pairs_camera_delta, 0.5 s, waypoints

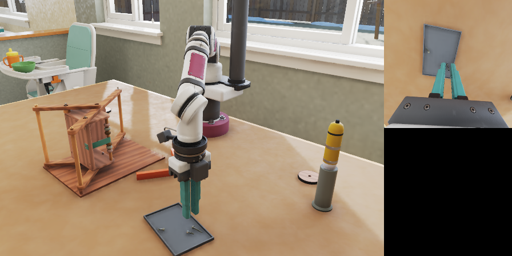R -3 180 726, 1 91 41, 79 -26 55, 12. Camera 1261, 0 -92 -40

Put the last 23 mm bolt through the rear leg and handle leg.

position x=+2 y=+15 z=+6 rotation rx=-0.7 ry=-1.1 rz=-0.3
